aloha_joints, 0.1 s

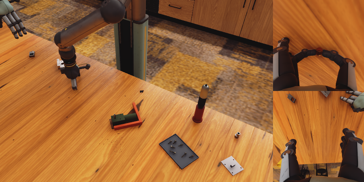R joints 108 36 -118 96 -72 13 58, 559 -230 1079, 0 0 -100, 0 100 0, 126, tips 0 -75 145, 23 74 147, 0 74 147, -23 74 147. L joints 64 8 -111 69 -58 -13 16, 458 21 766, -5 -4 -100, 71 70 -6, 12, tips 0 18 129, 23 -84 142, 0 -12 130, -23 -88 141. Torso joints 875. Base. Camera 1128 845 1679, -61 -39 -69, -54 84 0
[1.114, 0.141, -1.932, 1.206, -1.004, -0.222, 0.277, 0.10, 0.000, 0.018, 0.129, 0.023, -0.084, 0.142, 0.000, -0.012, 0.130, -0.023, -0.088, 0.141, 1.888, 0.635, -2.054, 1.671, -1.257, 0.222, 1.009, 1.00, 0.000, -0.075, 0.145, 0.023, 0.074, 0.147, 0.000, 0.074, 0.147, -0.023, 0.074, 0.147, 0.875, 0.000, 0.000, 0.000]

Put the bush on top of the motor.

[1.131, 0.156, -1.923, 1.245, -1.023, -0.233, 0.296, 0.00, 0.000, 0.008, 0.124, 0.023, -0.080, 0.144, 0.000, 0.003, 0.121, -0.023, -0.089, 0.140, 1.888, 0.635, -2.054, 1.671, -1.257, 0.222, 1.010, 1.00, 0.000, -0.075, 0.145, 0.023, 0.074, 0.147, 0.000, 0.074, 0.147, -0.023, 0.074, 0.147, 0.875, 0.000, 0.000, 0.000]
